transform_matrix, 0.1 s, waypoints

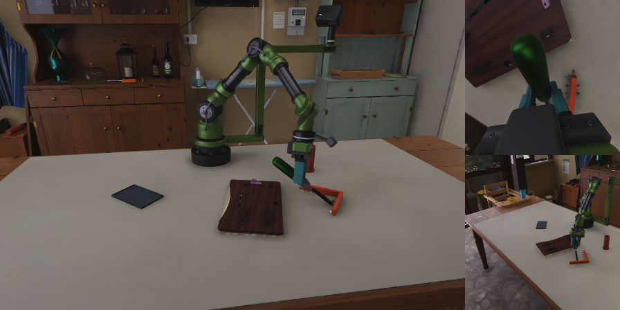R 384 254 72, 14 -8 -99, -84 51 -16, 32. Camera 1257 -93 507, -92 14 -36, 15 99 0
matrix: -0.517 -0.845 0.136 0.384 -0.856 0.512 -0.077 0.254 -0.005 -0.156 -0.988 0.072; gripper: 0.032

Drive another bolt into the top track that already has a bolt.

matrix: -0.522 -0.843 0.130 0.385 -0.853 0.518 -0.066 0.255 -0.012 -0.146 -0.989 0.073; gripper: 0.022
